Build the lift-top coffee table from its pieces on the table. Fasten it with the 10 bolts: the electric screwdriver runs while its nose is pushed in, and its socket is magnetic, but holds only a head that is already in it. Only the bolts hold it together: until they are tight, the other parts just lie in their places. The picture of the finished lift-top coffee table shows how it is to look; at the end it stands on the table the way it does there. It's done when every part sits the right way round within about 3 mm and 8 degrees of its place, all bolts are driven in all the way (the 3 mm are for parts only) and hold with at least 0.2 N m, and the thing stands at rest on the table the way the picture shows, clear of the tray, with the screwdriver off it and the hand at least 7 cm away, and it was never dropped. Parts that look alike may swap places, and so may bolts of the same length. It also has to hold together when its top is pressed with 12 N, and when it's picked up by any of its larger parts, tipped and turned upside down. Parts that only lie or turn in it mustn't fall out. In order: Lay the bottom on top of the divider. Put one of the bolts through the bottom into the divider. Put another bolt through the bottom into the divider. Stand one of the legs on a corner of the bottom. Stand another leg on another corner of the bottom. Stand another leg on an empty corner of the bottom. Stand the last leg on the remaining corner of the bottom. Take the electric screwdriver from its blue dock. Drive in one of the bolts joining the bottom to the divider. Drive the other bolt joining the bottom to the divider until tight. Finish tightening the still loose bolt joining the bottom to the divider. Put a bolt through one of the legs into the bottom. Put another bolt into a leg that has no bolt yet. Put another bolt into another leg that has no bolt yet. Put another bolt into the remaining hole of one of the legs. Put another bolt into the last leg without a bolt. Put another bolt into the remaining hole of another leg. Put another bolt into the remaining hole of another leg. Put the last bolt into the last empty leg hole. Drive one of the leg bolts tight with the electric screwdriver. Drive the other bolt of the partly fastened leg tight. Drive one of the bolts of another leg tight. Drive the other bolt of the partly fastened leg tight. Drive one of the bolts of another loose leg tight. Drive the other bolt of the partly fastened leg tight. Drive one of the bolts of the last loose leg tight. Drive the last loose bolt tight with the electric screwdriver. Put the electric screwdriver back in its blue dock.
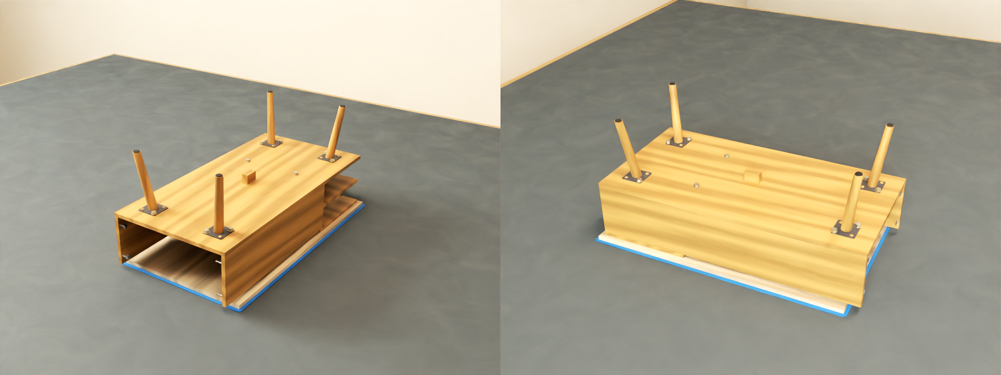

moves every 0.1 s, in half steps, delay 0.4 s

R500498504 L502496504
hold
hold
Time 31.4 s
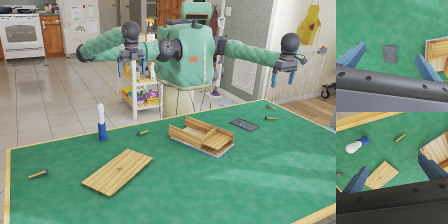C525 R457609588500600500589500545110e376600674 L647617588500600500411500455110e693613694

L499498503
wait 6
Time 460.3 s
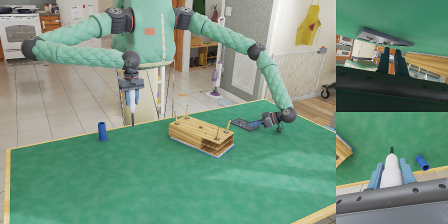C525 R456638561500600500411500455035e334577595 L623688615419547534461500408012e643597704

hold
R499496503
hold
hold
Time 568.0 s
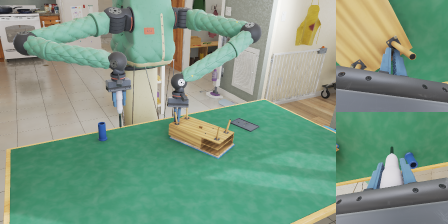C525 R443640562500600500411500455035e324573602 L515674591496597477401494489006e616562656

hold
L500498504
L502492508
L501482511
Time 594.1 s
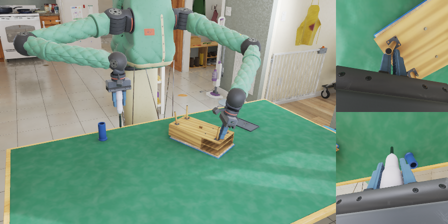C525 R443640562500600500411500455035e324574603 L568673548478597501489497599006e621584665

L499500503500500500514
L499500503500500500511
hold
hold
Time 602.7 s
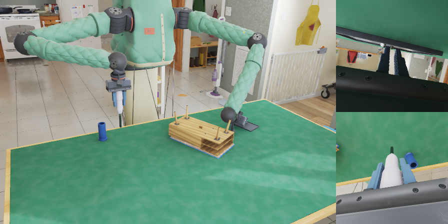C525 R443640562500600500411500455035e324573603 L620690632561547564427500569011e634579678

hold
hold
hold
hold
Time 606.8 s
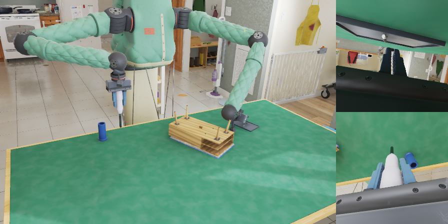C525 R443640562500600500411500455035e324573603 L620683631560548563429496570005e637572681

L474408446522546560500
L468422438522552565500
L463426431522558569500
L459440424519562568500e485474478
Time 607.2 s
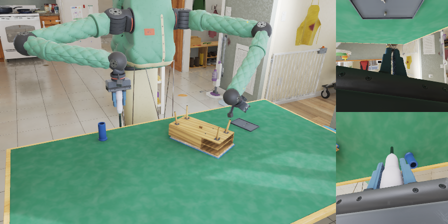C525 R443639562500600500411500455035e324573603 L617665626556557560444473578005e640561684

L457452421518566565500
L455462415514570562500
L455472415511572559500
L455484420506570555500e473514462
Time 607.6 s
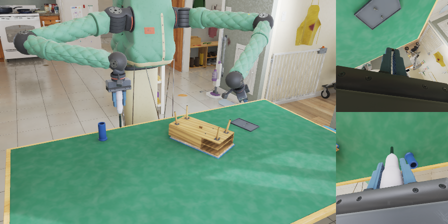C525 R443640562500600500411500455035e324573603 L609646610545574550504443582006e640549684

Re507510492 L455492420502570550500
L456500421500562542500
L458506422499552534500
L460526430499540525500
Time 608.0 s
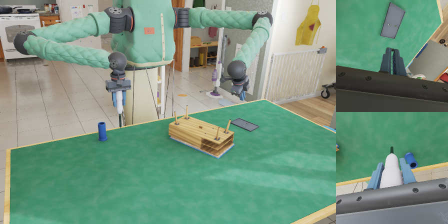C525 R443640562500600500411500455035e324573603 L599639592531587539566451557006e636549678

L462536434499528516500
L466546443498514510500
L469554455497506504500
L475564470e451546453
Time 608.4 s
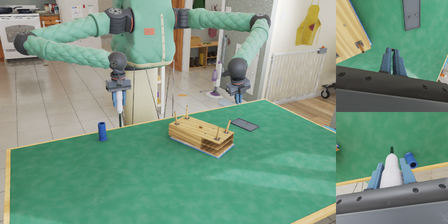C525 R443640562500600500411500455035e324573603 L591639577520593529592472526006e632551672

Re508506494 L479572484
L484576494
L487576502500500500500e467554474
Re509504491 L493556503
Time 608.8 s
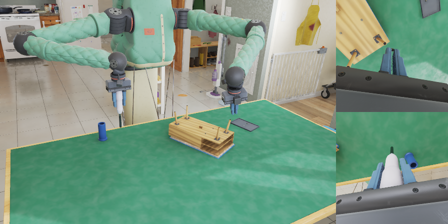C525 R443640562500600500411500455035e324573603 L583650563516595526597480513005e621561661

L496536506
L499516507
L499510507
hold
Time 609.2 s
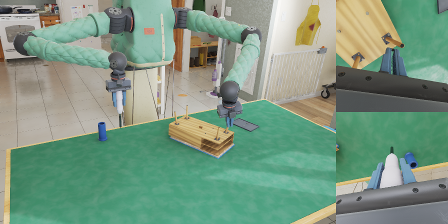C525 R443640562500600500411500455035e324574603 L580665561516595526597480513005e618568658

hold
hold
hold
hold
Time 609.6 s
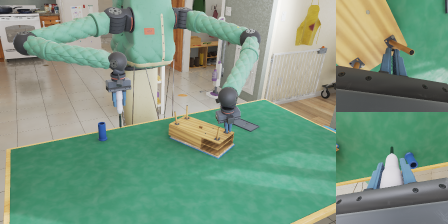C525 R443640562500600500411500455035e324573603 L579670562516595526597480513005e617571657

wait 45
L500500504
L500504504
L500506504
L498502505
L498500505
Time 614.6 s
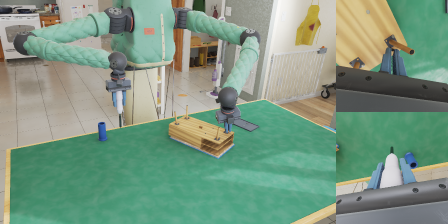C525 R443640562500600500411500455035e324573603 L579671562516595526597480513005e617571657

hold
L499498503
L500498500
hold
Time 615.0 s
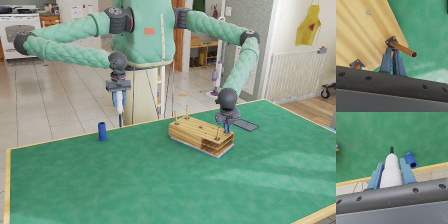C525 R443640562500600500411500455035e324573603 L579672562516595526597480513005e616572657

L502498499
L504498503
hold
L500498504
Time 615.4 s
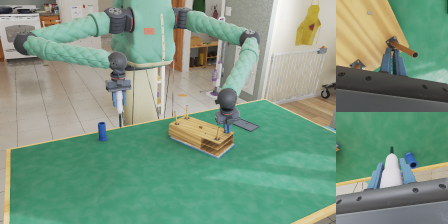C525 R443640562500600500411500455035e324573603 L578672562516595526597480513005e616572657

hold
L499498503
hold
hold
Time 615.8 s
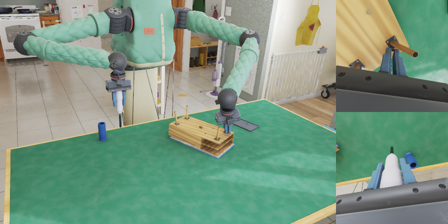C525 R443640562500600500411500455035e324573603 L579672562516595526597480513005e616572657

hold
hold
hold
hold
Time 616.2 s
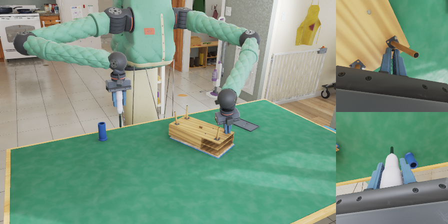C525 R443640562500600500411500455035e324573603 L578673562516595526597480513005e616572657

hold
hold
hold
hold
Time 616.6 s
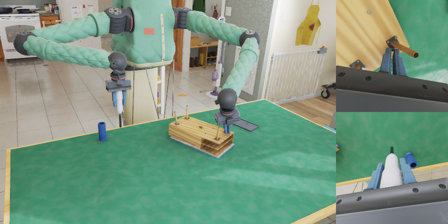C525 R443640562500600500411500455035e324573603 L578672562516595526597480513005e616572657

hold
L502498504
hold
L501498502
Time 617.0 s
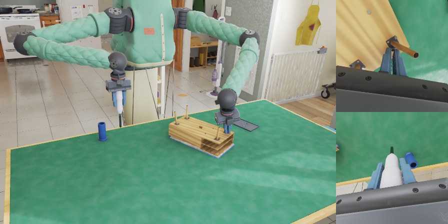C525 R443640562500600500411500455035e324573603 L578672562516595526597480513005e616572657

L501498502
hold
hold
hold
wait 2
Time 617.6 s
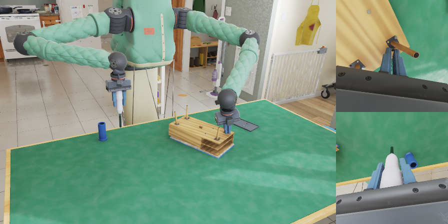C525 R443640562500600500411500455035e324573603 L579673562516595526597480513005e616572657

hold
hold
hold
hold
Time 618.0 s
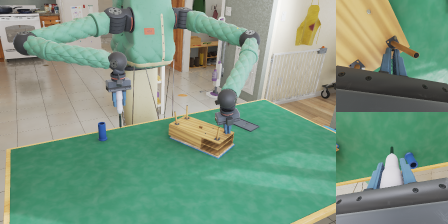C525 R443640562500600500411500455035e324573603 L579673562516595526597480513005e616572657

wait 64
L501498502
L499500503
L499502503
L500504504
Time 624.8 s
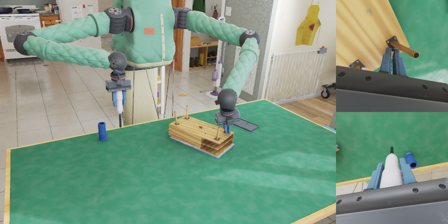C525 R443640562500600500411500455035e324573603 L579673562516595526597480513005e616572657

L500504504
hold
L500500504500500500514
L500500504500500500512
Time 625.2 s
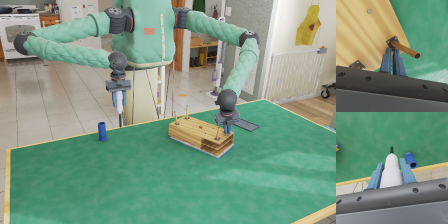C525 R443640562500600500411500455035e324573603 L579674562516595526597480513005e616573657

hold
hold
hold
L496498502
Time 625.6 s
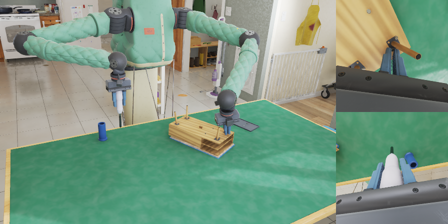C525 R443640562500600500411500455035e324573603 L579674562517595526597479513005e616573657

L497494499
L499480494
L503466492
L507440497498494496500
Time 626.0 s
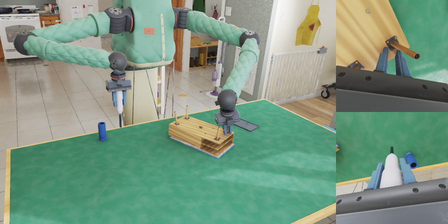C525 R443640562500600500411500455035e324573603 L579674562517595526597479513017e616573657

L512420506497488490503
L519408517496480482500e506448499
Re507506492 L526406532494470474495
L536414547491462467500
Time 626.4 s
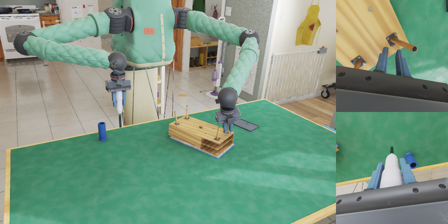C525 R443640562500600500411500455035e324573603 L579669560517595526597479513017e616572656

L545422561486456462500
L551452578485454459500
L557462586481450456500
L559482591477450453500
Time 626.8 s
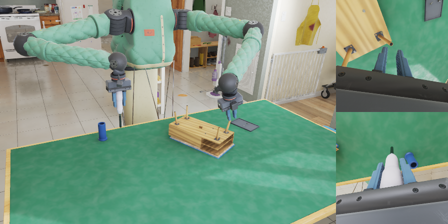C525 R443639562500600500411500455035e324574603 L583650564527593526589466531020e620560659

L558498594474450450500
L558512598472452451500e523498529
L558520598470456452497
L556530593469460455500
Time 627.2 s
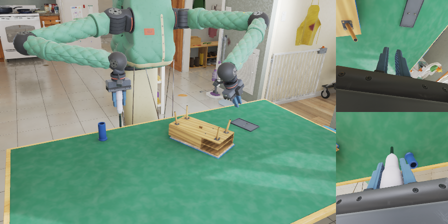C525 R443640562500600500411500455035e324573603 L596641583548584527553449567015e630547671

L553544592468464457500
L549554583468470462500
L543566575469472464500e509546509
Re508508494 L538572566470476466500
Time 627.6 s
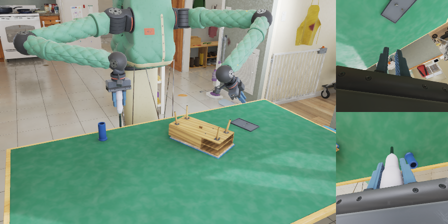C525 R443640562500600500411500455035e324573603 L606644600564572528515453587015e635546678

L531576556472480469500
L525584552476482474503
L523586542478486477500e489566487
Re507504492 L518586533485492483496
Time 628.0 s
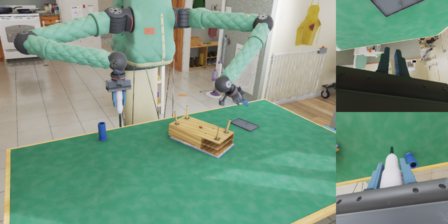C525 R443639562500600500411500455035e324572603 L617658618577557528481478596012e641555685

L513580527490494489500
L508558516
L503546512497500499506
L500520504
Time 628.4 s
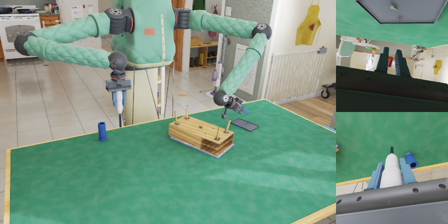C525 R443640562500600500411500455035e324574603 L622675626582549529469496595015e640565685

hold
L501498502501500502500
hold
hold
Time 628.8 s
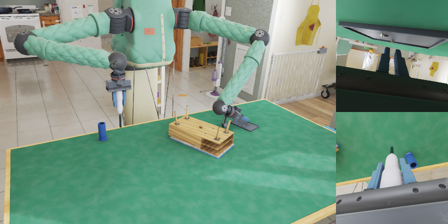C525 R443640562500600500411500455035e324573603 L623687629584547529468500595011e638575684

hold
hold
hold
hold
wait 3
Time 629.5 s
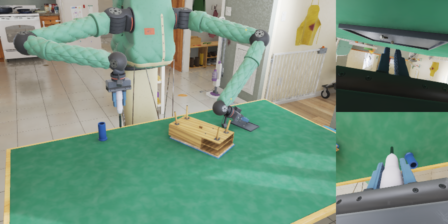C525 R443640562500600500411500455035e324573603 L623687629583547529468499595011e638575684

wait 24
L501498502500498500500
L501500502500494500500
L504504503500488500500
L506506504500482500500
L508508503500480500500
L505510502498482501500
L504510503500488500500
L504506503500494500500
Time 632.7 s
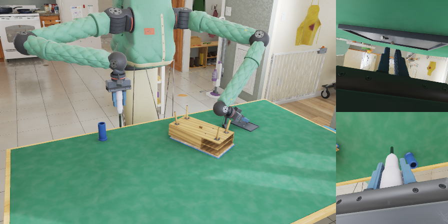C525 R443640562500600500411500455035e324573603 L623688629582547533463499593011e638576684

L501504502
hold
L499500503
hold
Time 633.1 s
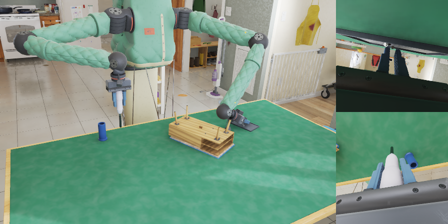C525 R443640562500600500411500455035e324573603 L624690629577547543452499588011e637580684

L501498502500498500489
L501498502
hold
hold
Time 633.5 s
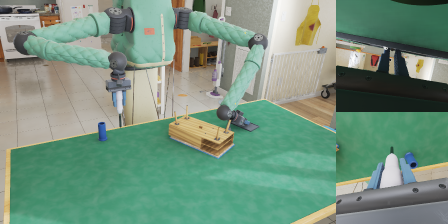C525 R443640562500600500411500455035e324573603 L624691629577547543451499587011e637581683

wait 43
L499492503
L498482501497500499500
L496462500493498499500
L493440499488494499500
L490418494479488497500
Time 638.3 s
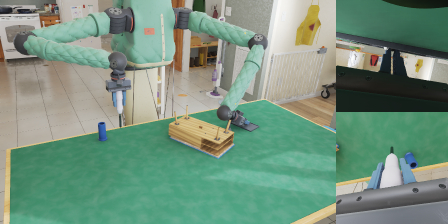C525 R443640562500600500411500455035e324573603 L624691629577547544451499587006e637581683

L485406487466482494500e517456516
L477404480454472491500e510438502
L471406472443464492500e505438497
L463414460437458493500e499438489
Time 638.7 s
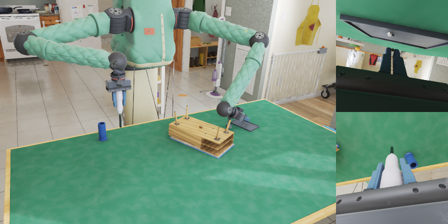C525 R443640562500600500411500455035e324573603 L623684628576549543449504586006e639577686

Re509504491 L458418454432452493500e497448488
L450426446430446494500e488452479
Re510494493 L444432443429440494500e487464477
L440448440429436496500
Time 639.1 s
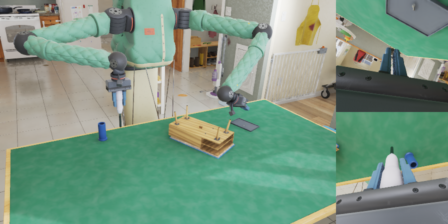C525 R443640562500600500411500455035e324573603 L619665624571558539435533569006e643565689

L438454436431432500500
L436454427432426502500e485518474
L433468426435424503500
L431474420438422505500
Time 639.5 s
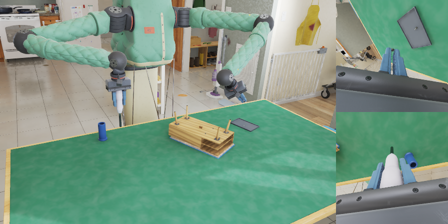C525 R443639562500600500411500455035e324572603 L608648612561573531421559515006e642553687

L424478415440418509500e469536455
Re509500491 L421490414445416511500
L421496414451420513500
L423508413458428514500
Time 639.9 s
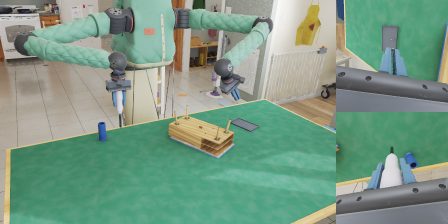C525 R443640562500600500411500455035e324574603 L595640597547586521432550447006e640556684

L426522416467440514500e447552441
L436530422477458511500
L441538424484472508500e435556438
L453546434
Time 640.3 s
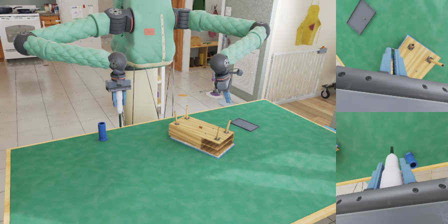C525 R443640562500600500411500455035e324573603 L576638576530595507483512402006e631566672

L461554446496496500500
L474566455
L486576467
L498576477
